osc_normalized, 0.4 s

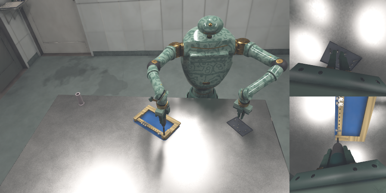R 656 -333 188, 1 -1 -100, -93 38 -1, 35. L 512 192 48, 0 1 -100, 65 76 1, 11. Base. Camera 1646 -253 1282, -74 -13 -66, -8 99 -11

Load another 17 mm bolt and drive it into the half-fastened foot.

[0.002, 0.003, -0.010, 0.000, 0.000, 0.000, 0.54, 0.000, 0.000, 0.000, 0.000, 0.000, 0.000, 0.79, 0.000, 0.000, 0.000]
